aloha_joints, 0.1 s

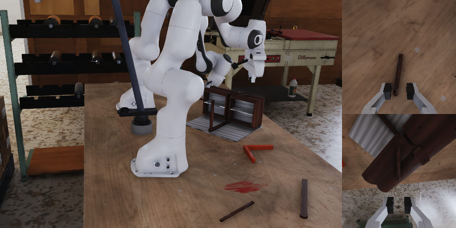R joints 34 15 3 113 -1 51 45, 547 4 242, 2 1 -100, 13 99 1, 17. L joints -16 21 14 141 -43 45 -10, 451 414 40, -29 39 -87, 72 69 7, 25. Camera -231 -1581 674, 22 91 -34, 98 -22 3
[-0.279, 0.373, 0.239, 2.462, -0.750, 0.783, -0.171, 0.31, 0.593, 0.262, 0.052, 1.970, -0.019, 0.890, 0.783, 0.21]

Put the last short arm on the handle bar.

[-0.247, 0.412, 0.250, 2.415, -0.774, 0.882, -0.250, 0.31, 0.592, 0.262, 0.052, 1.970, -0.018, 0.890, 0.781, 0.21]
